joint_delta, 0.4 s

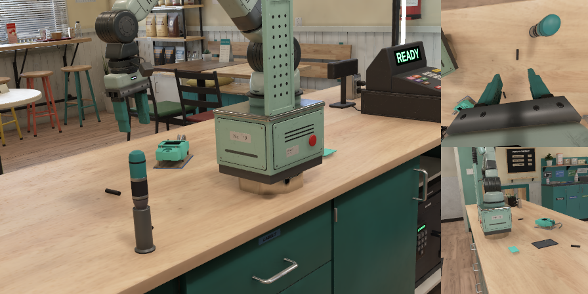R joints -79 33 10 96 -6 57 84, 32 452 271, -2 -10 -100, -12 99 -9, 56. Camera -1038 1251 552, 68 -69 -26, -72 -69 -5

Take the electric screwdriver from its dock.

R447548540412461506432500
